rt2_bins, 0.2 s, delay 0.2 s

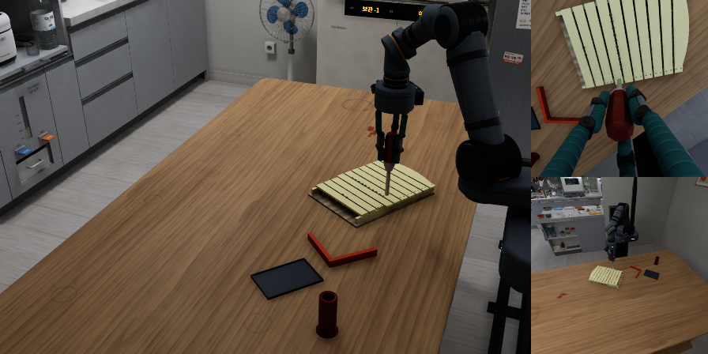R 467 -231 178, -1 -1 -100, -4 -100 1, 34. Base. Camera 192 1249 945, 34 -80 -49, -92 -39 -2

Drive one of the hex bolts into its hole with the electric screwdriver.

0 128 127 125 128 128 128 216 128 128 128
